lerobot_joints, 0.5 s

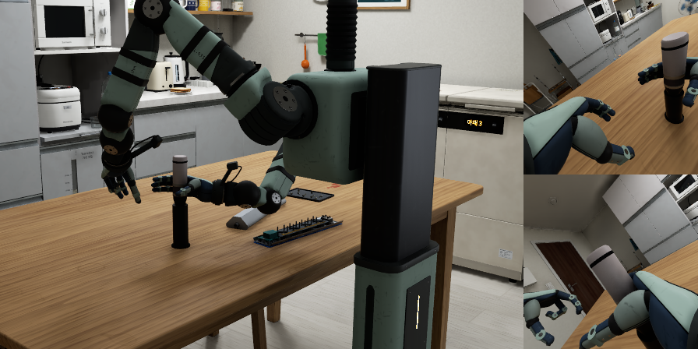R joints 66 9 50 95 -67 31 -41, 445 157 921, 12 99 2, 98 -13 13, 81, tips 12 -11 103, 18 89 104, 3 89 105, -11 90 102. L joints 141 20 -32 122 -46 1 -32, 441 277 924, -6 -37 -93, -99 17 0, 55, tips 13 -6 104, 20 -73 105, 6 -73 105, -9 -34 55. Torso joints 715. Base. Camera -766 1222 1326, 63 -74 -23, -76 -65 1
{"right_j1.pos": 66.2, "right_j2.pos": 8.9, "right_j3.pos": 50.1, "right_j4.pos": 95.3, "right_j5.pos": -67.0, "right_j6.pos": 30.7, "right_j7.pos": -41.3, "right_grip.pos": 100, "right_thumb_x.pos": 12.5, "right_thumb_y.pos": -10.5, "right_thumb_z.pos": 103.2, "right_index_x.pos": 17.8, "right_index_y.pos": 89.0, "right_index_z.pos": 103.9, "right_middle_x.pos": 3.1, "right_middle_y.pos": 89.2, "right_middle_z.pos": 105.4, "right_ring_x.pos": -10.7, "right_ring_y.pos": 90.2, "right_ring_z.pos": 102.0, "left_j1.pos": 141.0, "left_j2.pos": 20.4, "left_j3.pos": -31.7, "left_j4.pos": 121.9, "left_j5.pos": -45.7, "left_j6.pos": 1.1, "left_j7.pos": -32.0, "left_grip.pos": 69, "left_thumb_x.pos": 13.0, "left_thumb_y.pos": -5.5, "left_thumb_z.pos": 104.5, "left_index_x.pos": 20.1, "left_index_y.pos": -73.4, "left_index_z.pos": 105.2, "left_middle_x.pos": 5.6, "left_middle_y.pos": -73.3, "left_middle_z.pos": 105.0, "left_ring_x.pos": -8.6, "left_ring_y.pos": -33.8, "left_ring_z.pos": 55.5, "t1.pos": 715.1, "forward.pos": 0.0, "left.pos": 0.0, "turn_left.pos": 0.0}

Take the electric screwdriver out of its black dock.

{"right_j1.pos": 67.8, "right_j2.pos": 15.4, "right_j3.pos": 46.6, "right_j4.pos": 101.9, "right_j5.pos": -70.8, "right_j6.pos": 27.6, "right_j7.pos": -43.6, "right_grip.pos": 100, "right_thumb_x.pos": 12.5, "right_thumb_y.pos": -10.1, "right_thumb_z.pos": 102.8, "right_index_x.pos": 17.9, "right_index_y.pos": 89.1, "right_index_z.pos": 103.8, "right_middle_x.pos": 3.2, "right_middle_y.pos": 89.4, "right_middle_z.pos": 105.4, "right_ring_x.pos": -10.7, "right_ring_y.pos": 90.2, "right_ring_z.pos": 101.7, "left_j1.pos": 141.0, "left_j2.pos": 20.3, "left_j3.pos": -31.7, "left_j4.pos": 121.9, "left_j5.pos": -45.7, "left_j6.pos": 1.1, "left_j7.pos": -32.0, "left_grip.pos": 68, "left_thumb_x.pos": 13.0, "left_thumb_y.pos": -5.4, "left_thumb_z.pos": 104.5, "left_index_x.pos": 20.1, "left_index_y.pos": -73.6, "left_index_z.pos": 105.2, "left_middle_x.pos": 5.6, "left_middle_y.pos": -73.5, "left_middle_z.pos": 105.0, "left_ring_x.pos": -8.6, "left_ring_y.pos": -34.0, "left_ring_z.pos": 55.1, "t1.pos": 715.1, "forward.pos": -0.1, "left.pos": -0.1, "turn_left.pos": 0.0}
